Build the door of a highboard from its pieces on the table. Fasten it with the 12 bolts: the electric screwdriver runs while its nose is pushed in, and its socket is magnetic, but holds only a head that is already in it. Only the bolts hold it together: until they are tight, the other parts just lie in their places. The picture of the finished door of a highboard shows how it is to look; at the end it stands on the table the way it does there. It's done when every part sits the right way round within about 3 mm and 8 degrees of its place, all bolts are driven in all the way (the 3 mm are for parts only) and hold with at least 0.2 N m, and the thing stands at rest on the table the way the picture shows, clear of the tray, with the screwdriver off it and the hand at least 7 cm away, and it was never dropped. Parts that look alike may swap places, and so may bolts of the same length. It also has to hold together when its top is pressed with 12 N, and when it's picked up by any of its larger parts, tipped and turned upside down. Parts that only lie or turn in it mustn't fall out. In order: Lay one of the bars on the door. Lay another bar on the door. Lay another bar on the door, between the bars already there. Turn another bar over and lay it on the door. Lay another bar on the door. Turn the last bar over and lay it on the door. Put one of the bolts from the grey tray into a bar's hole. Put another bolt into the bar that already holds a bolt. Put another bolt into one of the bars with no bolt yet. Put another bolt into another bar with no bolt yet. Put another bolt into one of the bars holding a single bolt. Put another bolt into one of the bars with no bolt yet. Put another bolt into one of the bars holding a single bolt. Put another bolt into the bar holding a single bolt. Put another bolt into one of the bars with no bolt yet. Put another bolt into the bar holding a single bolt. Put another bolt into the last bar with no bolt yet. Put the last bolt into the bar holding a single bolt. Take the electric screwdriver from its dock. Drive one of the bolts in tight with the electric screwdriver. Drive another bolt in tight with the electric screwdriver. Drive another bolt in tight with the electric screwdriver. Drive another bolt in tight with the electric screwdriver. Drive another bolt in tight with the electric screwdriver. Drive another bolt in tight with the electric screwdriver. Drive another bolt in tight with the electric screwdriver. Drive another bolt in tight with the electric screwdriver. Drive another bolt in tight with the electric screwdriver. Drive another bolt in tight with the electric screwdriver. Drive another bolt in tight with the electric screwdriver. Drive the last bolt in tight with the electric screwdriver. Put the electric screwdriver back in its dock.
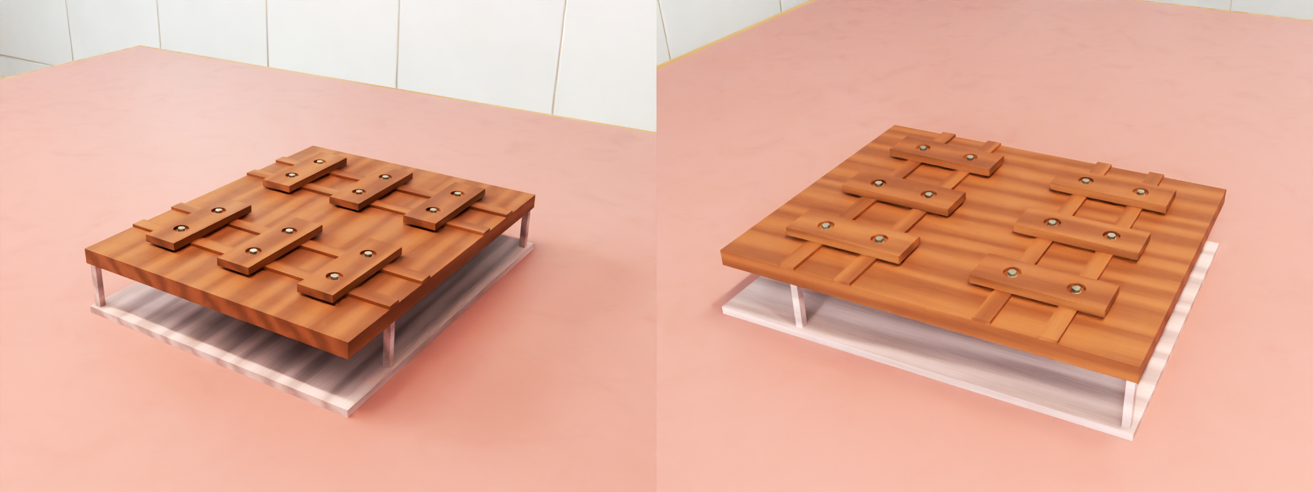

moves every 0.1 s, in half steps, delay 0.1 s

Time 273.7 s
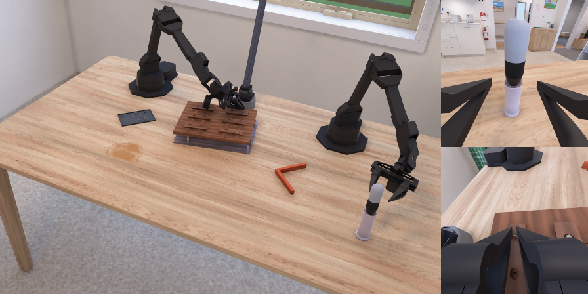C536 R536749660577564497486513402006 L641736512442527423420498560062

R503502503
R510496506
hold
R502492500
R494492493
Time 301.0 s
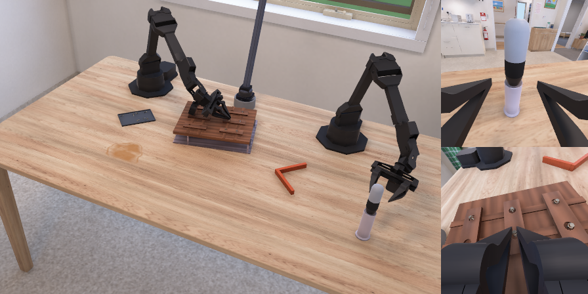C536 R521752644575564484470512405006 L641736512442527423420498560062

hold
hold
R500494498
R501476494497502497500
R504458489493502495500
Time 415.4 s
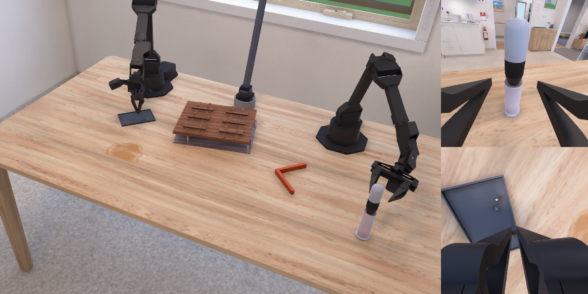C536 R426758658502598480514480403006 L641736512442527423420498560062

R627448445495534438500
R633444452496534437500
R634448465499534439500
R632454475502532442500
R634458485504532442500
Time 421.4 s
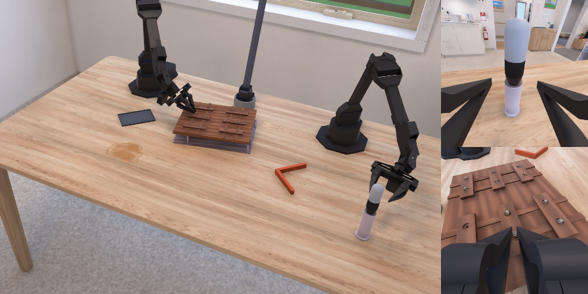C536 R484751651566566465451503413006 L641736512442527423420498560062

R498498500
R494496499
R493496497
R497498497
R506498499
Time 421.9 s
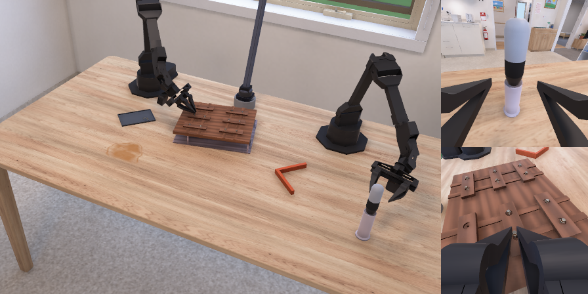C536 R484752652567566465451503413006 L641736512442527423420498560062

R510498500
R510500500
R506500501
R496498499
R491498498
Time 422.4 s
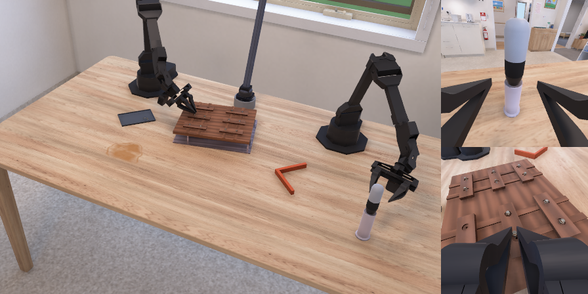C536 R484752651566566464450503413006 L641736512442527423420498560062

R491500498
R495500497
R504502499
R508502498
R508504500
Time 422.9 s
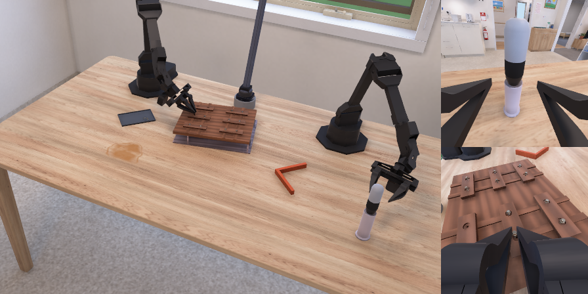C536 R484752652567565465451503413006 L641736512442527423420498560062

R504504501
R500506500
R498506500
hold
hold
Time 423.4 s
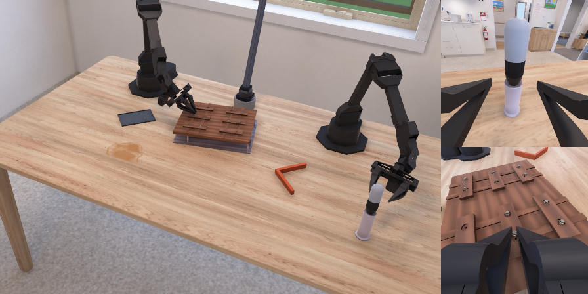C536 R484752651567565464451503413006 L641736512442527423420498560062

hold
hold
hold
hold
hold
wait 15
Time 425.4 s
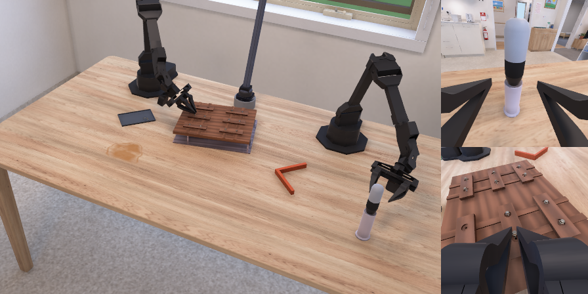C536 R484752651567565464451503413006 L641736512442527423420498560062

hold
hold
hold
hold
hold
hold
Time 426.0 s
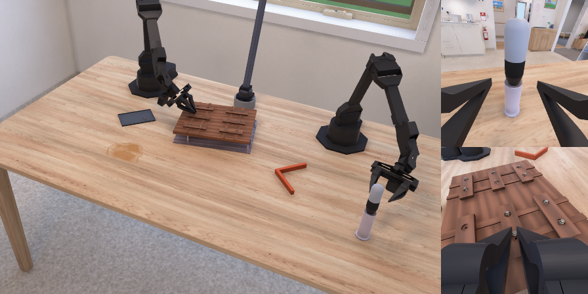C536 R484752651567565464451503413006 L641736512442527423420498560062

hold
hold
hold
hold
hold
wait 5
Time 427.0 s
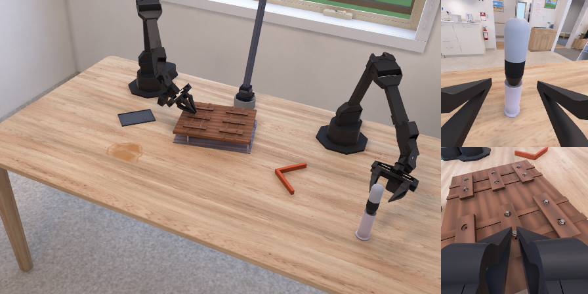C536 R484752651567565464451503413006 L641736512442527423420498560062

R500496498498500500500
R501476494495500497500
R502464489493500497500
R502456489
R502450483
R502448479
R500458480493502497500
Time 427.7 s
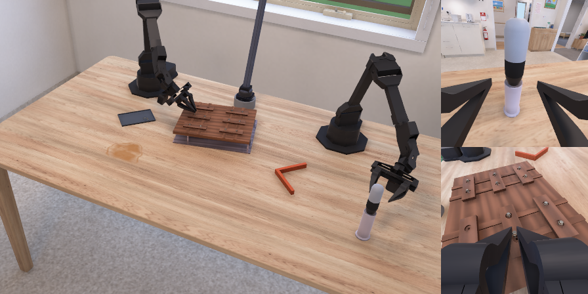C536 R484750651567565465451503413006 L641736512442527423420498560062

R500472482498502498500
R497486486
R494496493498502498500
R493504495
R492508500
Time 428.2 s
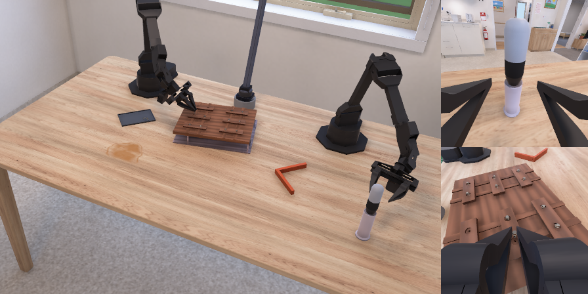C536 R484748651567566465451503413006 L641736512442527423420498560062

R494506499500502500500
hold
R495498497
hold
hold
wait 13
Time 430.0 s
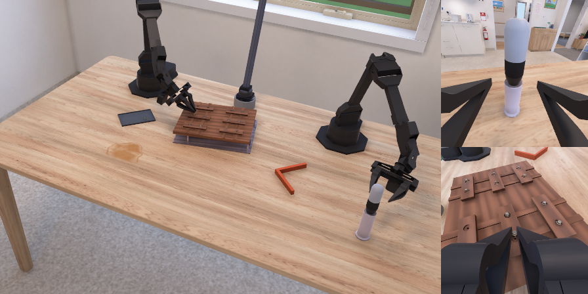C536 R484750651567566465451503413006 L641736512442527423420498560062

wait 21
R497496497
R498504498
R498508500
R502506502
hold
R497496497
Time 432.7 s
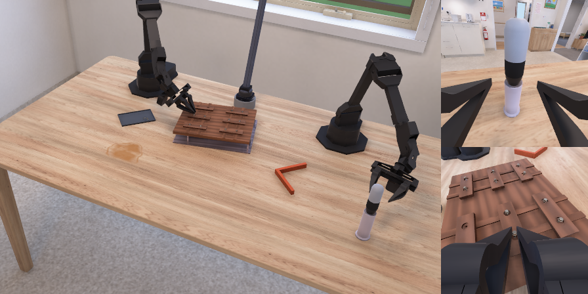C536 R484752651566566465450503413006 L641736512442527423420498560062

R491494496
hold
R495494495
R503496497
R508496500
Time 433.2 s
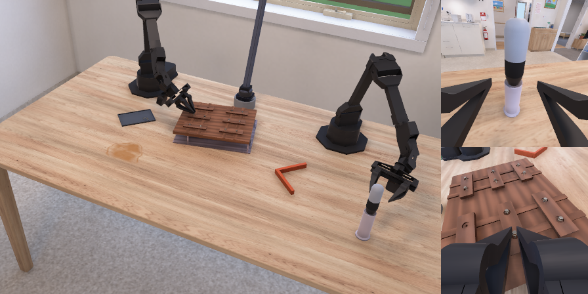C536 R483752651567566465451504413006 L641736512442527423420498560062

R510496500
R506498501
R498498500
R491498498
R489498498
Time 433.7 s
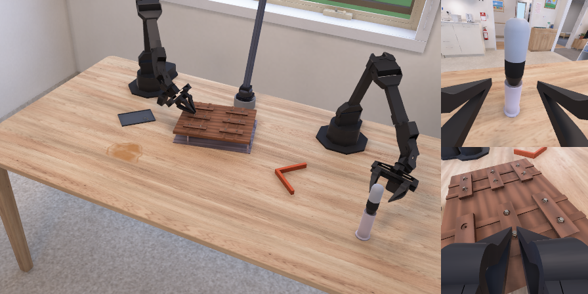C536 R484752651566566464450503413006 L641736512442527423420498560062

R493498497
R502500500
R509502502
hold
R507504503
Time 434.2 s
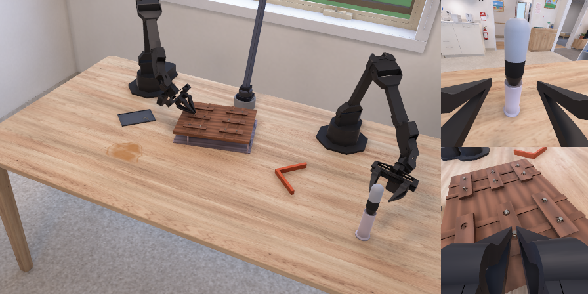C536 R483752651567565464450503413006 L641736512442527423420498560062

R502502500
R498502500
hold
hold
hold
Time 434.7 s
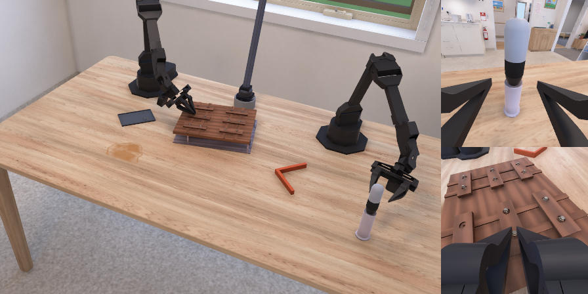C536 R484753651567566464450503413006 L641736512442527423420498560062

hold
hold
hold
hold
hold
